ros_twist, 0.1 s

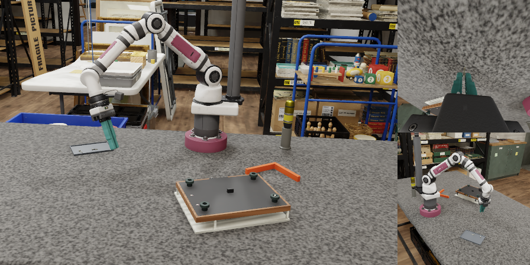R 281 -305 90, 21 35 -91, -93 35 -8, 6. Camera 1596 27 608, -94 -3 -33, -5 100 4

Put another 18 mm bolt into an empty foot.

twist: {linear: {x: 0.161, y: 0.145, z: 0.037}, angular: {x: 0.40, y: -0.19, z: -0.07}}
gripper: {position: 0.000}
